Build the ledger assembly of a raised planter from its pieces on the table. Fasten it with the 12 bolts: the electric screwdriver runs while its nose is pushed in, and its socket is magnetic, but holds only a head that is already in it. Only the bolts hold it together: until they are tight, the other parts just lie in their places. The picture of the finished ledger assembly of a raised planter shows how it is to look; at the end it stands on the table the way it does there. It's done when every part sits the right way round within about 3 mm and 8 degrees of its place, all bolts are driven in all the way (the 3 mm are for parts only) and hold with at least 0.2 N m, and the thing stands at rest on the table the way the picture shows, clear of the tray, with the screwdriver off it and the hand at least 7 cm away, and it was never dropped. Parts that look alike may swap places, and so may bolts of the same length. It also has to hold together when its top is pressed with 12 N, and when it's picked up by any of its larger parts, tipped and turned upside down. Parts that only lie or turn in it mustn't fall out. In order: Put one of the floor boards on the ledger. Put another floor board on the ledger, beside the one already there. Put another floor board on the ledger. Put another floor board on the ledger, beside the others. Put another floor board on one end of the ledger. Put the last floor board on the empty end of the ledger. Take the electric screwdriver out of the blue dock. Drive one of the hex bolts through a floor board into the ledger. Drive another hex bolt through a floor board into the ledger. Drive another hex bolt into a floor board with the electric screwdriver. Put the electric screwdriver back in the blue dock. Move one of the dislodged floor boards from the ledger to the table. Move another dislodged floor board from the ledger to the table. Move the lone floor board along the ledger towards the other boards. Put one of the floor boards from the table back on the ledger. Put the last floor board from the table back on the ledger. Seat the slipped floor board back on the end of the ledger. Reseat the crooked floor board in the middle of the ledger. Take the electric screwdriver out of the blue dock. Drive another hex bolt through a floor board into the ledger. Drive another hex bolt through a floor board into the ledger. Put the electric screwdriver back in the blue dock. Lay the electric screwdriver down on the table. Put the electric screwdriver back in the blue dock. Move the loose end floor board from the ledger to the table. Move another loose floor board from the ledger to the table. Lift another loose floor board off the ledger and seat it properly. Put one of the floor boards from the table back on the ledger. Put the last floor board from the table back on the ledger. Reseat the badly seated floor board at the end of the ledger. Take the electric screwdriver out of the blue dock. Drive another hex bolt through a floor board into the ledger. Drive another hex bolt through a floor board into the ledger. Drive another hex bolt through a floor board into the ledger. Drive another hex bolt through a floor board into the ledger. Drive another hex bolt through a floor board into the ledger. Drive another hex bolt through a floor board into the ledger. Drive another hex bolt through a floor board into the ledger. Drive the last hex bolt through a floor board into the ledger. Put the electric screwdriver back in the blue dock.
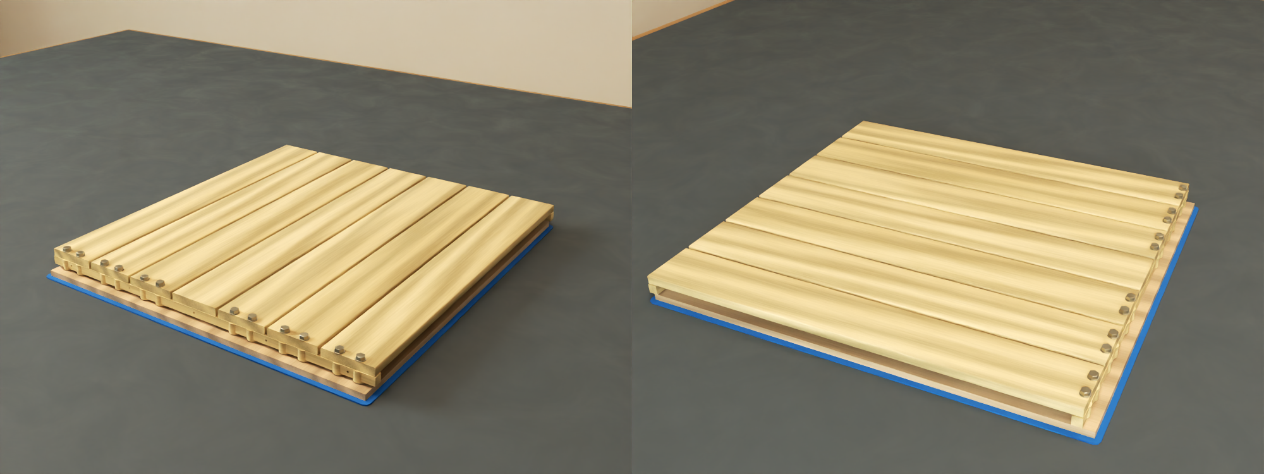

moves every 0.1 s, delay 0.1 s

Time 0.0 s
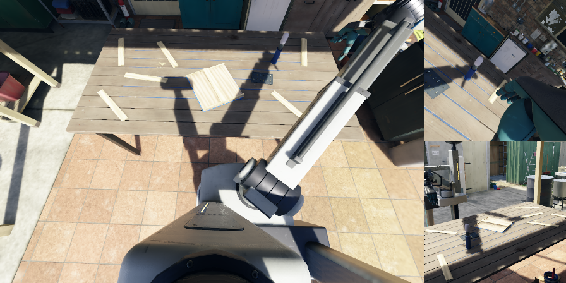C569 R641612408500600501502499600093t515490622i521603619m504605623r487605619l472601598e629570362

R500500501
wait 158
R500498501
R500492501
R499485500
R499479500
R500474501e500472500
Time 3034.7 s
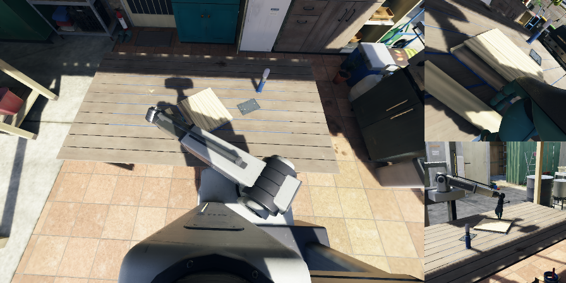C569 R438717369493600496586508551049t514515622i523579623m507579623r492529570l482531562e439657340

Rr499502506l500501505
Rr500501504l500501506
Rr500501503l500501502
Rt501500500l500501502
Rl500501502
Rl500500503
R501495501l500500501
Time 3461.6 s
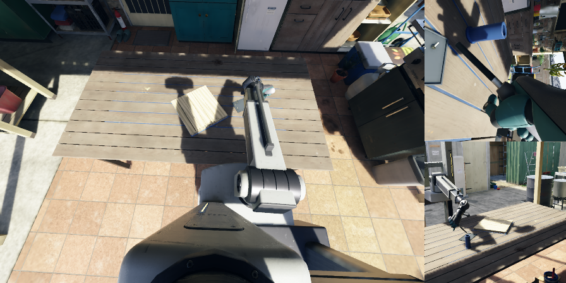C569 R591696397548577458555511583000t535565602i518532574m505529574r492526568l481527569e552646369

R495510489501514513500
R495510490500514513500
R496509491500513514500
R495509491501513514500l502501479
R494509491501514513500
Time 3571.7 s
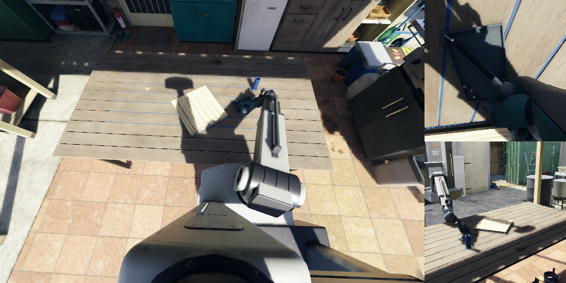C569 R544710398408520533512596475000t535565602i518532574m505529574r492526568l480527569e578663364

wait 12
Rr500502487
hold
hold
hold
hold
hold
Rl501500479
hold
R500501501499500499500
R500503501499498497500l502501479
R501505502499497496500r500501487
R501505502498496496500
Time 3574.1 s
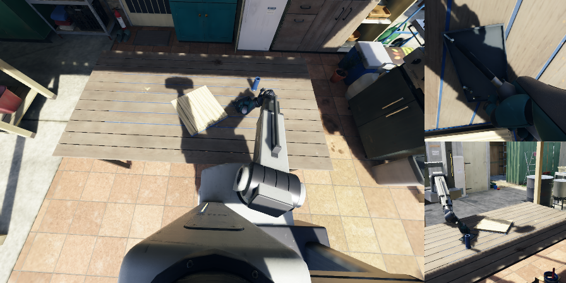C569 R544712399408524530516595474000t535565602i518532574m505529574r492526568l481527569e577663365

R500504502498497496500
hold
R500501501
R500502501
hold
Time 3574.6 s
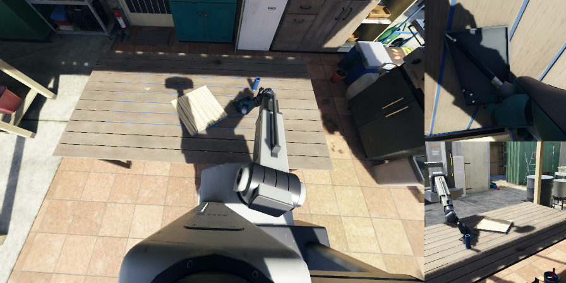C569 R543714399408526528519595474000t535565602i518532574m505529574r492526568l481527569e576663367

R500501501
R500501501
R500501500
R501501500
R501502501
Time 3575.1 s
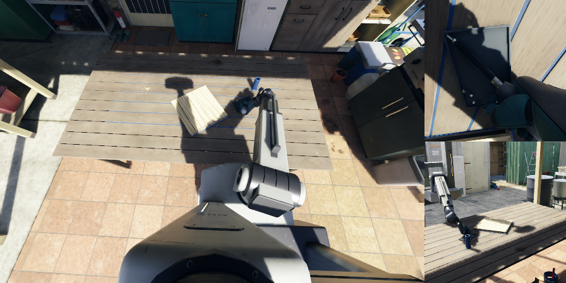C569 R544714399408527528519595474000t535565602i518532574m505529574r492526568l481527569e576664367

R500502501
hold
R500502500
hold
R500500501500500500500t499502499r499501487
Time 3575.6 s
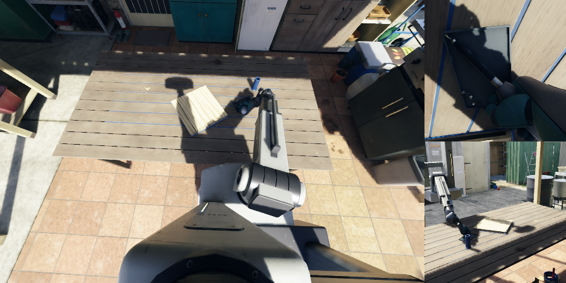C569 R543715399408527528520595475000t535565602i518532574m505529574r492526568l481527569e576664367

R500499501
hold
hold
hold
hold
hold
hold
Rr500501487
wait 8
Rt499503499
hold
hold
hold
R501500501498500501500t499503498
R501499501
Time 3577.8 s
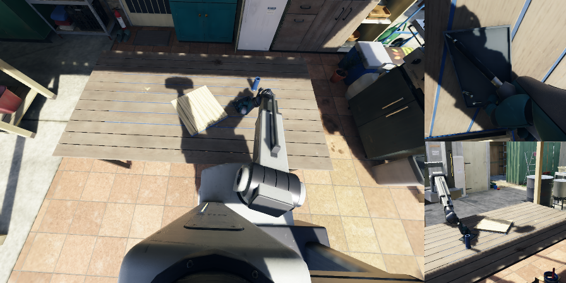C569 R543714399408527528520595474000t535565602i518532574m505529574r492526568l480527569e576664367

R502499502499500500500
R502500503
R500501504499501500500
R498500503499502500500
R498500502r500502487
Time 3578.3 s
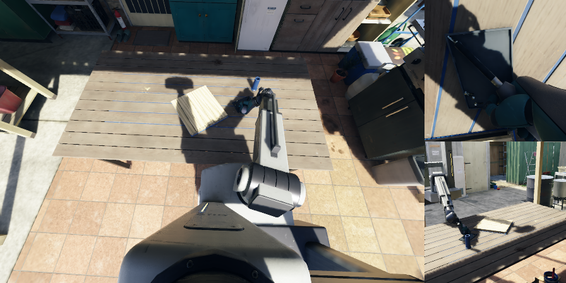C569 R543714401408527529520595474000t536565602i518532574m505529574r492526568l480527569e576664368

hold
hold
hold
hold
hold
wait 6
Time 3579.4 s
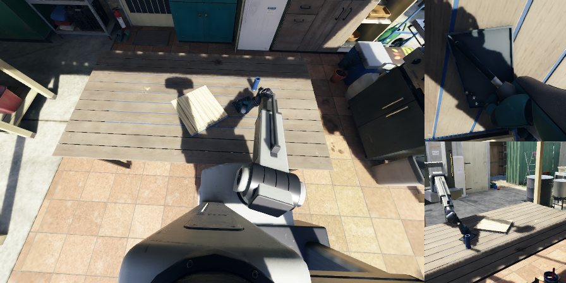C569 R543714401408527530519595474000t535566602i518532574m505529574r492526568l480527569e576664368

hold
hold
hold
Rt498503498r500501488
hold
hold
hold
Rt499502498
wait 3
R500500503499502501500t499502499
R498500506499505501500
R497499507500506502500r499501487
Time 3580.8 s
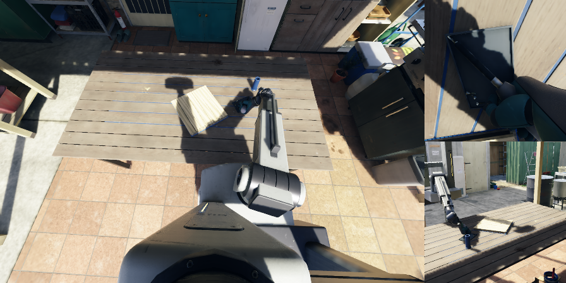C569 R542714402410526534517595473000t535566601i518532574m505529574r492526568l480527569e575664368

R498498505501505505500t499502500l501500478
R500498502
R501500500499499499500
R501502500498498496500
Rl502501478
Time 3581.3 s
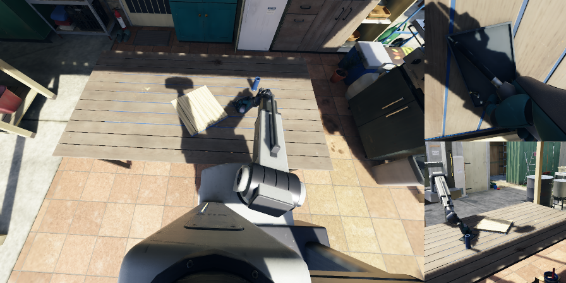C569 R542714403410526536517595473000t535565602i518532574m505529574r491526568l480527569e575664367

Rr500501487
hold
hold
Rl502501478
hold
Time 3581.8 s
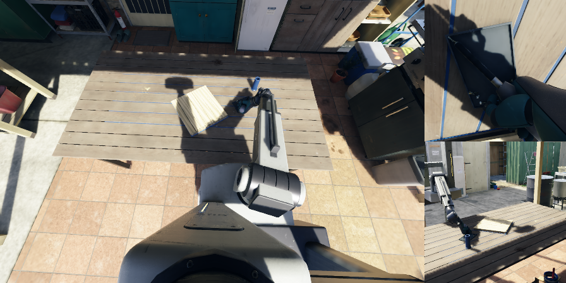C569 R542714403410526536517595473000t535565602i518532574m505529574r491526568l480527569e574664367

Rt499502498r500501488
hold
hold
hold
R500500501499500500500
hold
hold
hold
hold
Rt499502500
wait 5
Rt498503498
hold
R501500501
hold
R501499502
Rr500501487
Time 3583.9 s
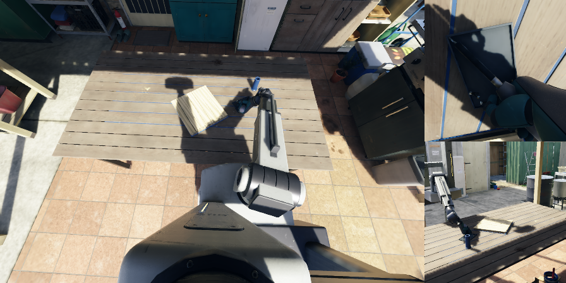C569 R542714403410526536517595472000t535565602i518532574m505529574r492526568l480527569e574664368

R501499502
hold
R501499501
R501498502
hold
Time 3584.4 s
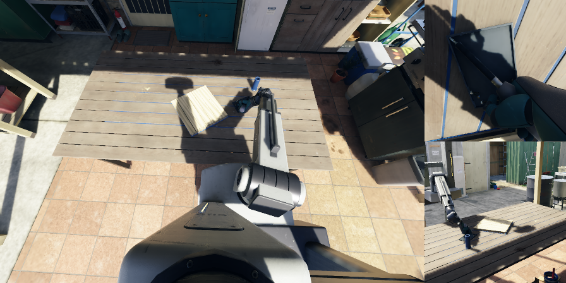C569 R542713403410526536517595472000t535565602i518532574m505529574r492526568l480527569e575663368

hold
R501500501t499502499
hold
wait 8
R500500500
R500499499
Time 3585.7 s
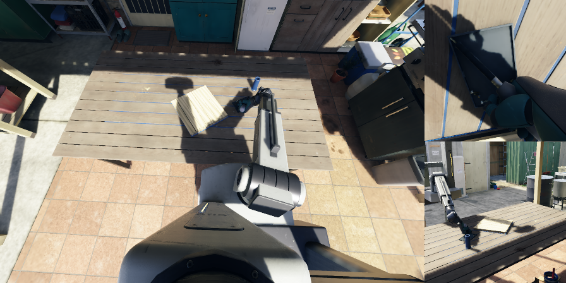C569 R542713403410526536516595472000t535565602i518532574m505529574r492526568l480527569e575663368

R499497496
R500494492
R501494489
R502496487
R502497489
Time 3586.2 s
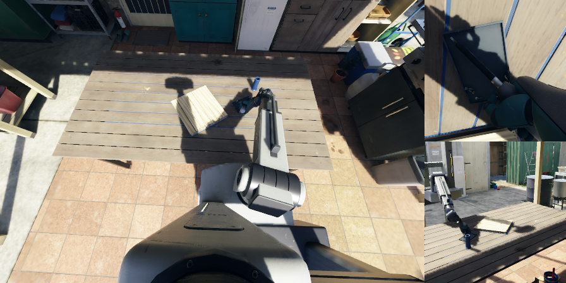C569 R542711398410526536516595472000t535565602i518532574m505529574r492526568l480527569e574661363

R501498494l502501479
hold
hold
hold
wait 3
Rl502500479
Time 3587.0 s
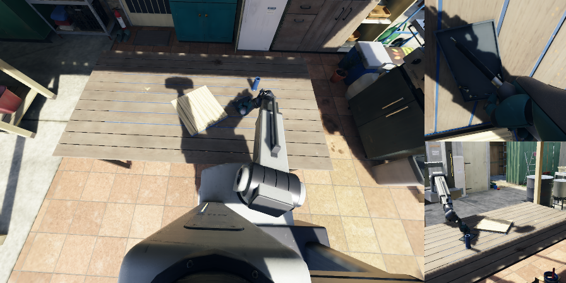C569 R542711397410526536516595472000t535565602i518532574m505529574r492526568l481527569e575661361

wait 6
Rr500502488
hold
Rl501500479
hold
hold
Rl502501479
hold
hold
hold
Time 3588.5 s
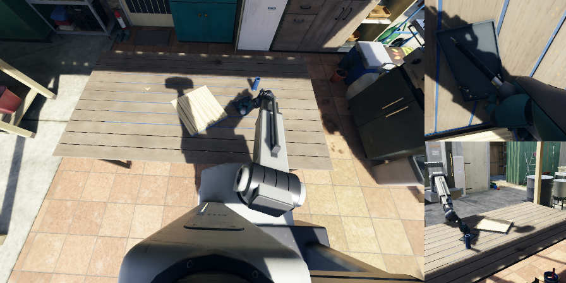C569 R542711397410526536516595472000t535565602i518532574m505529574r491526568l480527569e575661361

Rr499501487
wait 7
Rr500501487
hold
hold
Rt499501499
hold
hold
hold
hold
hold
R499496501498501500500
